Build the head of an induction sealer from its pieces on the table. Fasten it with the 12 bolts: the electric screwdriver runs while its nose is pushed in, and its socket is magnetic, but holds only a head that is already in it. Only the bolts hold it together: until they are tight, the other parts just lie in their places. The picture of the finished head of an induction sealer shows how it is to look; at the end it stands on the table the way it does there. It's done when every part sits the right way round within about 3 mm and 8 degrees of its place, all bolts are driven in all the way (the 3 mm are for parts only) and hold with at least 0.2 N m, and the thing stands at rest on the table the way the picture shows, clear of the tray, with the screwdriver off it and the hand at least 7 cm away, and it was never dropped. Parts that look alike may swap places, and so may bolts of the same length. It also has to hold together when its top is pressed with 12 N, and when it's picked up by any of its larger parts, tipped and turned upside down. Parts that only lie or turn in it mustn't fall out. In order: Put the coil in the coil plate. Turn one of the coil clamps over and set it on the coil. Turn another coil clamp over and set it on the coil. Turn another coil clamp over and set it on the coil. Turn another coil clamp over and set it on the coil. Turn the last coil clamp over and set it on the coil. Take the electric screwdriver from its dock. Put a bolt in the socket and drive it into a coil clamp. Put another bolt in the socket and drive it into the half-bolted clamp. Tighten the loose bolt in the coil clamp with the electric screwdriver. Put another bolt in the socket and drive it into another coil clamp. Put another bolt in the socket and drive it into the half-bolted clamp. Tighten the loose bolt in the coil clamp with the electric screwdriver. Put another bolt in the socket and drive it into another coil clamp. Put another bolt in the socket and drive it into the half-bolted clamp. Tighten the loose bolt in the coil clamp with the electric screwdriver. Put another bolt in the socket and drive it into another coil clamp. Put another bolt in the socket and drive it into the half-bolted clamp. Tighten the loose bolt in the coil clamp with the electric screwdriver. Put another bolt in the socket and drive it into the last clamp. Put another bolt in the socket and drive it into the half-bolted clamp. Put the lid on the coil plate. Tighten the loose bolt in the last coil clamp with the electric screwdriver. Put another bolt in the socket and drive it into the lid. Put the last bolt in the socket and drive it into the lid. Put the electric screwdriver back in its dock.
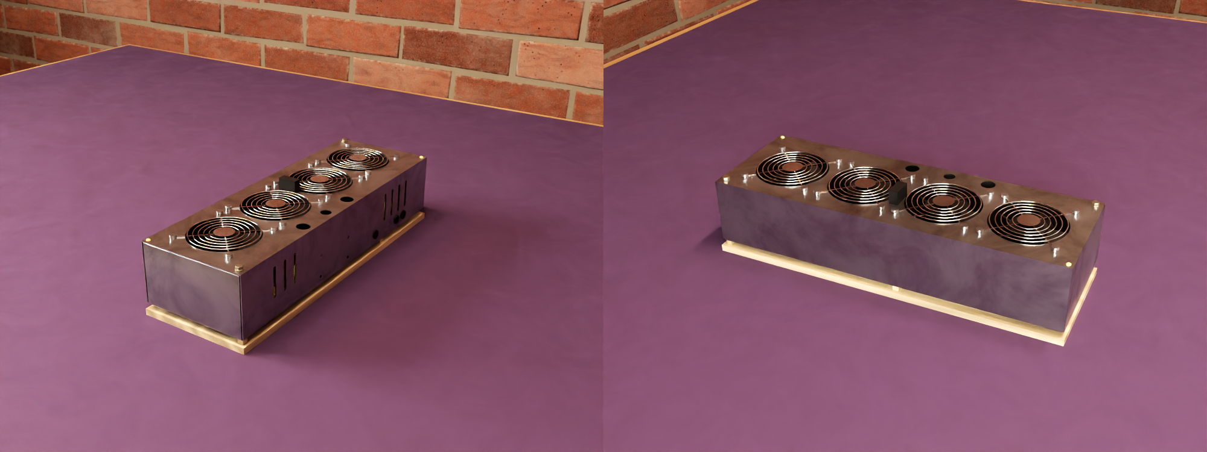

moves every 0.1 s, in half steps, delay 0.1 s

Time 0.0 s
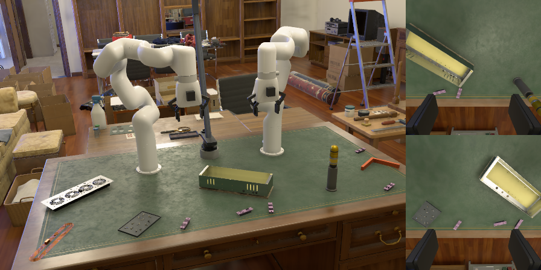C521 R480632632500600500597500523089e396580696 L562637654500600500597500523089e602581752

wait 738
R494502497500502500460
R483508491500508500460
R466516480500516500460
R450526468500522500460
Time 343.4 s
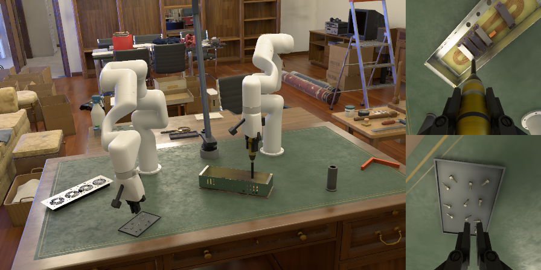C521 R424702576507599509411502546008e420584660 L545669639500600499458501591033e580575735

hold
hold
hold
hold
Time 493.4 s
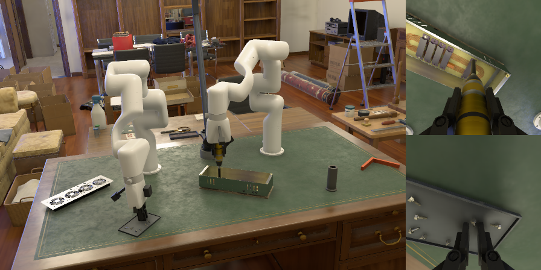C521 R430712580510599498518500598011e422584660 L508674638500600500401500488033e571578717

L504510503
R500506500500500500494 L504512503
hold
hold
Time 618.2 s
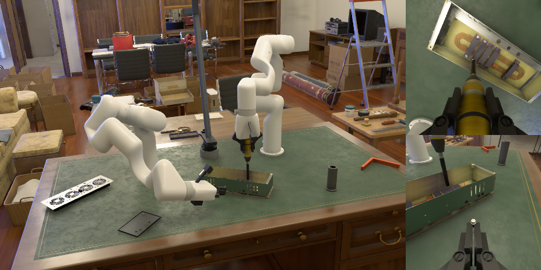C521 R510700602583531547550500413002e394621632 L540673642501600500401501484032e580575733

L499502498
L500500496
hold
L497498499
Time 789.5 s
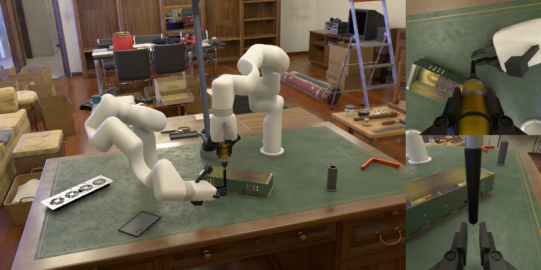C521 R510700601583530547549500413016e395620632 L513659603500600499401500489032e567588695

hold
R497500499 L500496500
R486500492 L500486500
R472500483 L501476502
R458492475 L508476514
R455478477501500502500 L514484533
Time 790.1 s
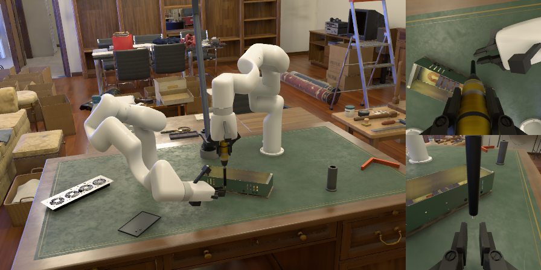C521 R506700599583531547549500413016e393620633 L513655603500600499401500489032e568587696

R457456485508502509500 L523494558
R459444500520508519503 L529496576
R442454515533516534500 L535500586
R414476523548526549500 L534508589
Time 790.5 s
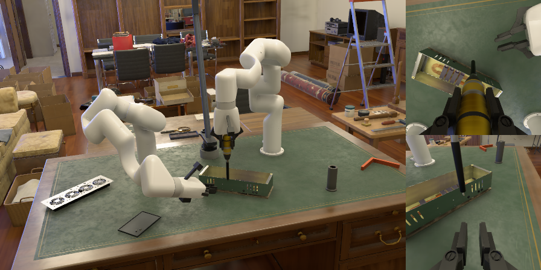C521 R497691597582534546545512411016e392608641 L518654616500600499401500489032e572579710

R405490526554532555500 L530522577
R407496527554534555500 L524538562
R409498526551538554500 L517552534
R406498528550542557500 L508554514
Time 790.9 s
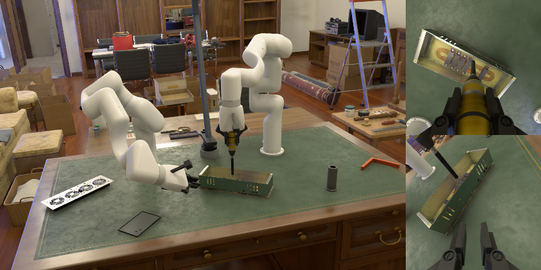C521 R478689602576548543511556418019e397592655 L523660630500600499401500489032e576576722

R409500526548544553500 L503544501
R409500526547544551500 L500528500
R405502523545548551500 L499512498
R404500524543552552500
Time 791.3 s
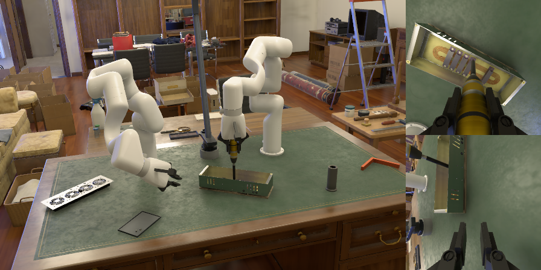C521 R459688607569562538463575445019e406582668 L524668631500600499401500488032e575577720

R403502527542556550500
R400500526540558551500
R403502527538558547500 L499496498
R405500523534560545500
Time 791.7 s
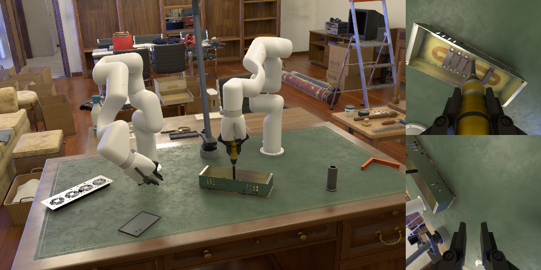C521 R439689613558575532424564489019e415578678 L524669631500600499401500489032e575577720

R405502526533564546500
R405500523530566545500
R406502525528568542500
R404498524525570541500
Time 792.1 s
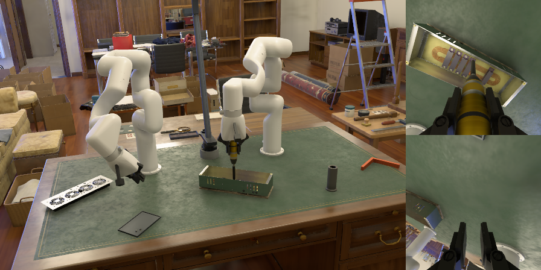C521 R419689618547585525415535539019e421576685 L524669631500600499401500489032e575577720

R407500527523570540500
R403500527520572539500
R407502527518572536500
R405500523513574536500e525502509
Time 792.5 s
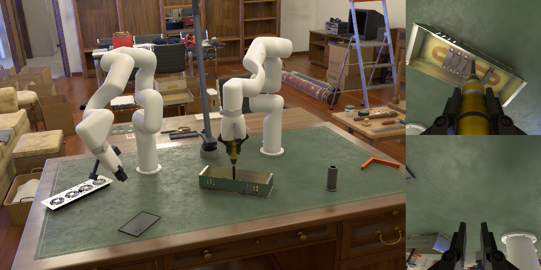C521 R400689623534592518441506580019e426576690 L524669631500600499401500489032e575577720

R403502523511578535500
R406504521509578532500
R404504524505580529500
R411502521502574529500
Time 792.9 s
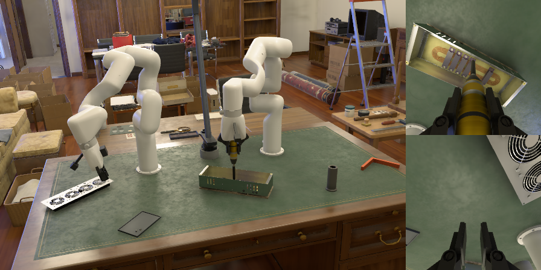C521 R380689628520597511493491599019e429576690 L524669631500600499401500489032e575577720

R423502518501562522500
R443502514500548516500
R452502513498540513500
R454500512496540514500
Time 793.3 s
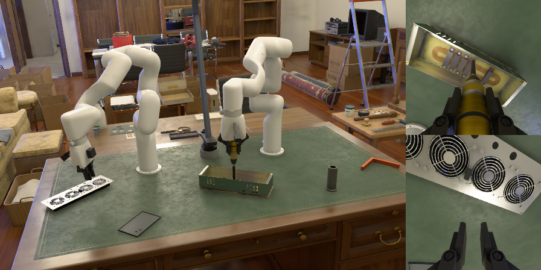C521 R365690631510599505535492593019e428576690 L524669631500600499401500489032e575577720

R448504513496544514500
R446508514496544514500
R462516510497532511500
R480518505497518506500
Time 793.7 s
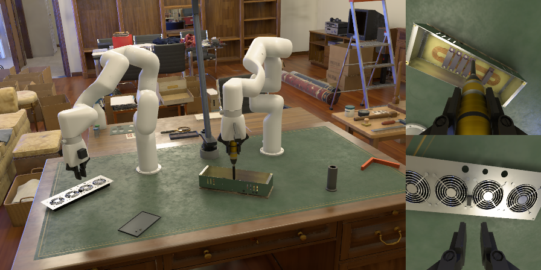C521 R355691634502600501562498579019e426576689 L524669631500600499401500489032e575577720

R494512501499508503500
R498504501
hold
hold
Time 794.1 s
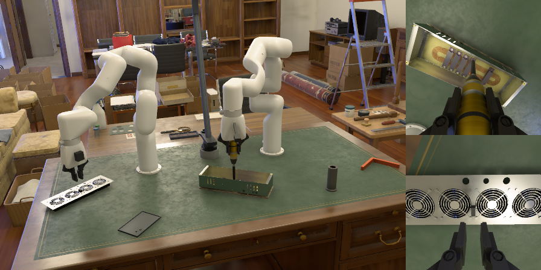C521 R354693634500600500566500575019e424576689 L524669631500600499401500489032e575577720

hold
hold
hold
hold
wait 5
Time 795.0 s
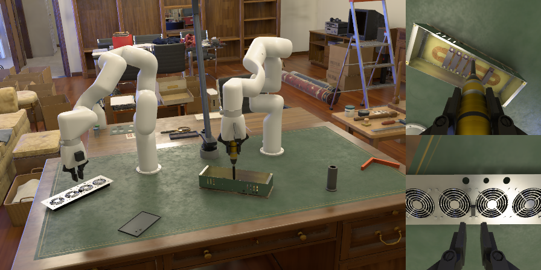C521 R354693634500600500566500575019e425576689 L524669631500600499401500489032e575577720

hold
hold
hold
hold
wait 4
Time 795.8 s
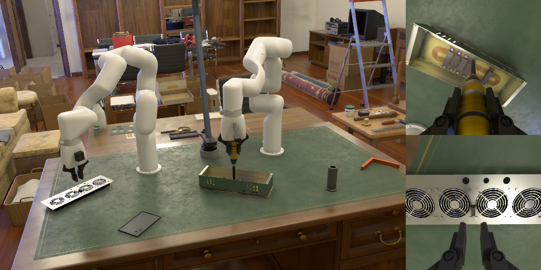C521 R354693634500600500566500575019e425576689 L524669631500600499401500489032e575577720

hold
hold
hold
hold
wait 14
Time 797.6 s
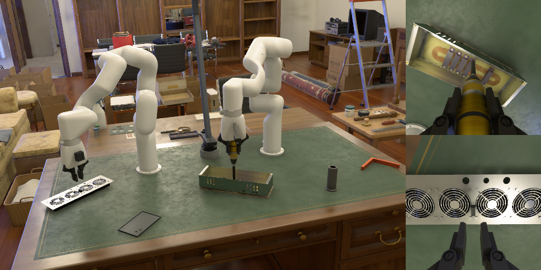C521 R354693634500600500566500575019e425576689 L524669631500600499401500489032e575577720

hold
hold
hold
hold
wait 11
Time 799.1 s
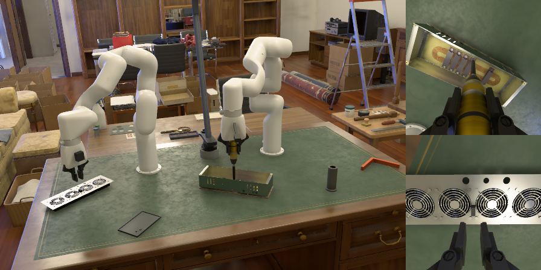C521 R354693634500600500566500575019e425576689 L524669631500600499401500489032e575577720

hold
hold
hold
hold
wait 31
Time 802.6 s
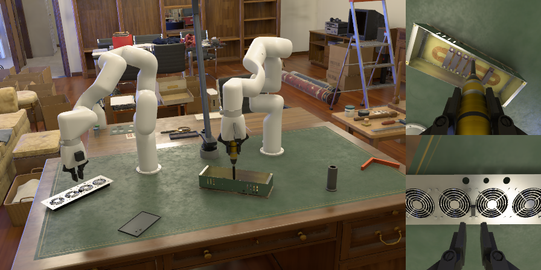C521 R354693634500600500566500575019e425576689 L524669631500600499401500489032e575577720

hold
R500504500 L500500500
R500520500 L499504503
R500538500 L500508504
R501552502 L500512504
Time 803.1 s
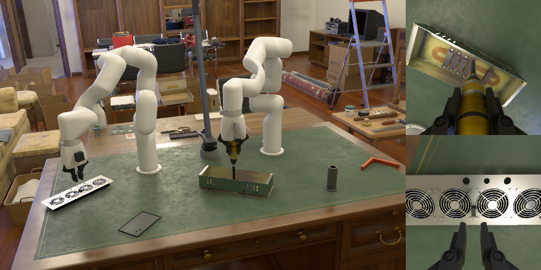C521 R354695634500600500566500575019e421576688 L524670631500600499401500488032e575577720

R501554502 L501512502
R502550503 L501512502
R499534503 L501508502
L500502500
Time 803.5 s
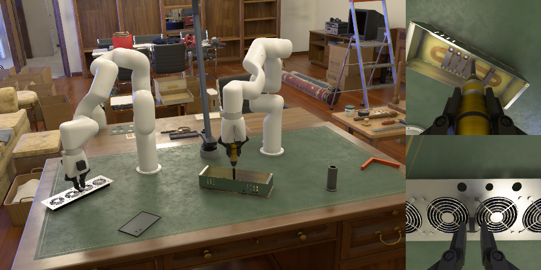C521 R354705634500600500566500575019e412576686 L524672632500600499401500489032e575577719

R500504500500500500481 L502500499
hold
L501500497
L499498498
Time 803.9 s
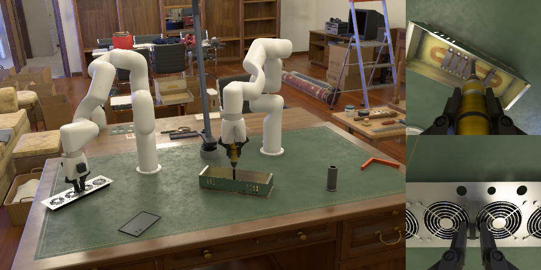C521 R353707634500600500566500575011e412577686 L524673631500600499401500489032e575577719

L497498499
L497498499
hold
L500504500
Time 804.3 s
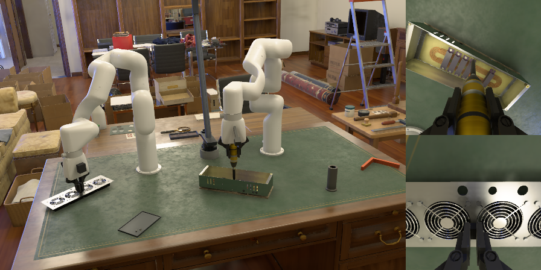C521 R353707634500600500566500575007e412577686 L524673631500600499401500489032e575577719

L501504502
L501506502
L504502503
L502502503
